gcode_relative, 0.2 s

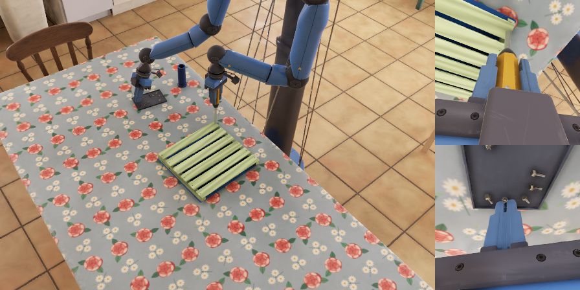R 497 -376 28, 37 5 -93, -14 99 0, 2. L 296 -22 189, 0 0 -100, -95 -30 0, 29. Base. Camera 1132 1090 1414, -41 -54 -74, -81 59 2

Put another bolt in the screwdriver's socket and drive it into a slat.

T1 G91 G1 X-7.0 Y-0.5 Z-4.4 A0.0 B0.0 C0.0 S0.0
T2 G91 G1 X0.3 Y0.7 Z-0.1 A0.0 B0.0 C0.0 S0.3
